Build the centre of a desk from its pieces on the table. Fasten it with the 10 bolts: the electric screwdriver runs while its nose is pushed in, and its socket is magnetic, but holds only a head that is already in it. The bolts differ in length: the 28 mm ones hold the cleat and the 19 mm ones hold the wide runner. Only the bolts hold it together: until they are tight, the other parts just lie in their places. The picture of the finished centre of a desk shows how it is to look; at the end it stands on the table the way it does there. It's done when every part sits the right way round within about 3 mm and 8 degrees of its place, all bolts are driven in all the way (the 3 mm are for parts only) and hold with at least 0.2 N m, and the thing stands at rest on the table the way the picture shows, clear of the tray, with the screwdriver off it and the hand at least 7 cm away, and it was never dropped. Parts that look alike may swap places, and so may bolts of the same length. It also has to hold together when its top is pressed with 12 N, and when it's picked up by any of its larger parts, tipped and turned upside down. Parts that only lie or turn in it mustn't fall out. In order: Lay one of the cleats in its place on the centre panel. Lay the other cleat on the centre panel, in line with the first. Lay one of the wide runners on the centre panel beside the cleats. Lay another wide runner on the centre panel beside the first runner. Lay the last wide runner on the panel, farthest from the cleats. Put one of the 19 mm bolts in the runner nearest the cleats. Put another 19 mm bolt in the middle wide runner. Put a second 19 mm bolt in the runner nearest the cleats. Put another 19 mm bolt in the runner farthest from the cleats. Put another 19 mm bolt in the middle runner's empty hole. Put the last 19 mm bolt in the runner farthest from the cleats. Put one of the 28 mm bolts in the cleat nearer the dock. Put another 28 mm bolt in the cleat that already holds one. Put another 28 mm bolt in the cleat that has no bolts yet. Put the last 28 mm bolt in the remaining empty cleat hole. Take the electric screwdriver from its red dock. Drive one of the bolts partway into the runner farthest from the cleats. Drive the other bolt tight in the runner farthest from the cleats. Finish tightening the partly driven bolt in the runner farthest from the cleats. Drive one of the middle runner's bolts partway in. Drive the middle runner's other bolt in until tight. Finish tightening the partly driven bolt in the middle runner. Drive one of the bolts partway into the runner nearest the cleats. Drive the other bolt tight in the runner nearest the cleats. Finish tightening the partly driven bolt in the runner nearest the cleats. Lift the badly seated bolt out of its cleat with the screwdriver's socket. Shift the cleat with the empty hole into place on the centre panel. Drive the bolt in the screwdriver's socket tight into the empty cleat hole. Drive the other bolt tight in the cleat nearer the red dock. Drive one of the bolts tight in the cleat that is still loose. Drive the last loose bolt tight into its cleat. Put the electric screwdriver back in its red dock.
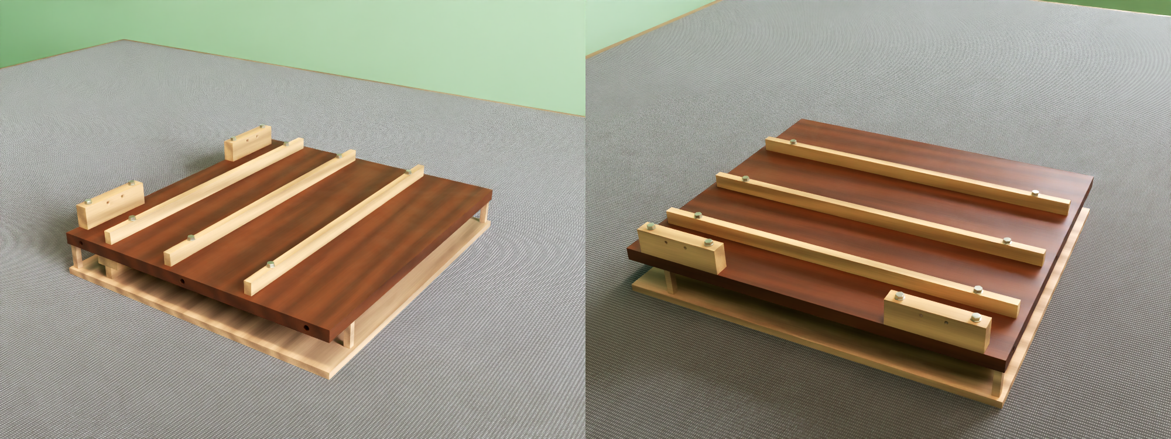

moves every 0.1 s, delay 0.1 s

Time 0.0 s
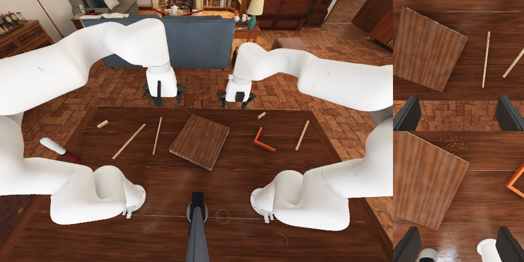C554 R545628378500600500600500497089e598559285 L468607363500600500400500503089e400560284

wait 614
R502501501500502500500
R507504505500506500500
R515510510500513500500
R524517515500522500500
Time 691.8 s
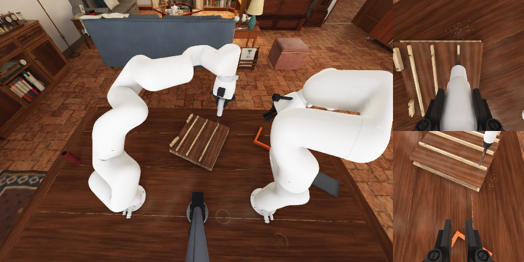C554 R590639372436577502503500600017e561562296 L533636394500600500590500456034e450577326

hold
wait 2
L500501500
hold
hold
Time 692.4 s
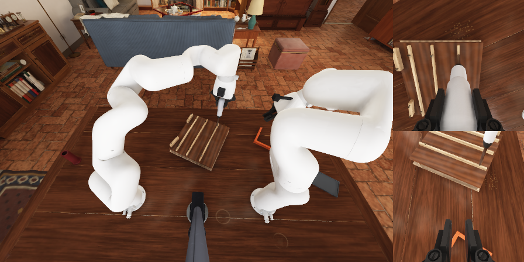C554 R590639372436577502503500600017e561562296 L533636394500600500590500455034e450577326

hold
hold
hold
Le503500497
hold
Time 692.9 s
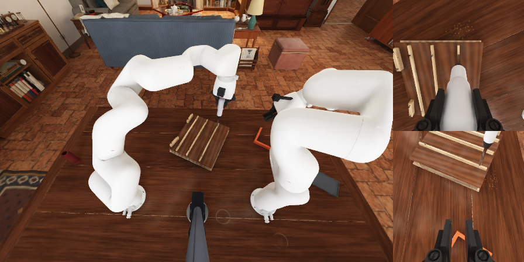C554 R590639372436577502503500600017e561562296 L533636394500600500590500455034e450577326

hold
hold
hold
hold
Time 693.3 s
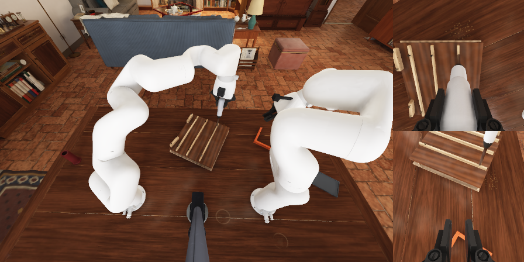C554 R590639372436577502503500600017e561562296 L533636394500600500590500455034e451576325

hold
hold
hold
hold
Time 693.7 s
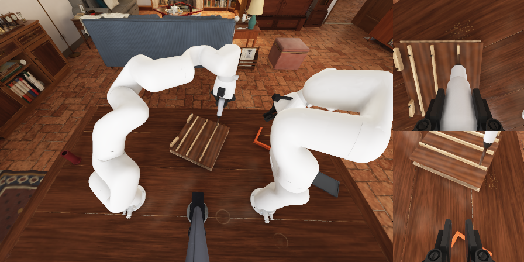C554 R590639372436577502503500600017e561562296 L533636394500600500590500455034e451576325

hold
L500502499
L500503499
hold
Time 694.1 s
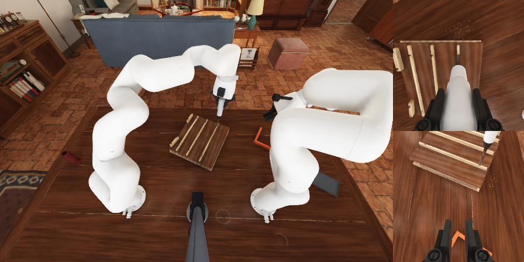C554 R590639372436577502503500600017e561562296 L533636394500600500590500456034e451576325

L499504500
hold
hold
L500504499
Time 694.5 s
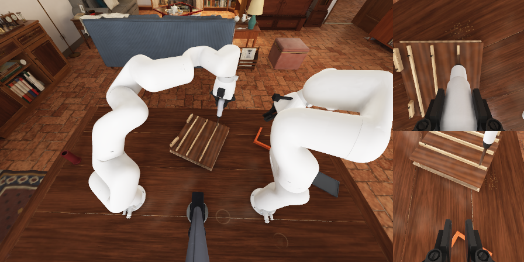C554 R590639372436577502503500600017e561562296 L533637394501600500590499455034e451576325

hold
hold
hold
hold
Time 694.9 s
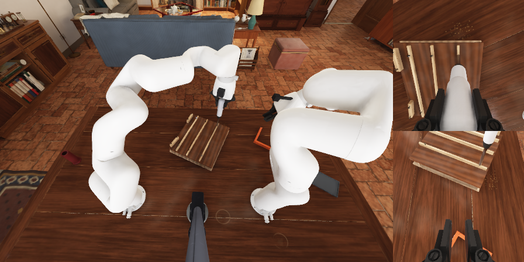C554 R590639372436577502503500600017e561562296 L533637393501600500590500456034e451576325

hold
L499505500
hold
hold
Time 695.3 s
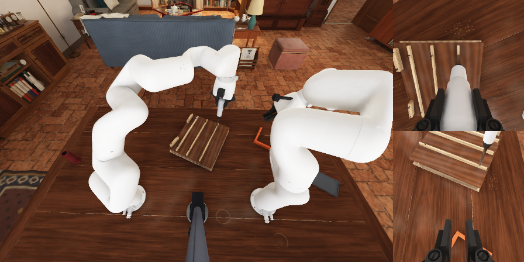C554 R590639372436577502503500600017e561562296 L533637393501600500590500455034e451576325

L500504499
hold
hold
hold
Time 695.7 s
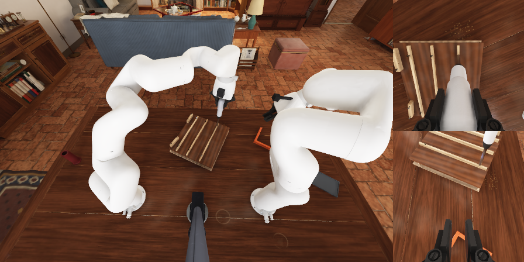C554 R590639372436577502503500600017e561562296 L533637393501600500590500456034e451576325

hold
hold
hold
hold
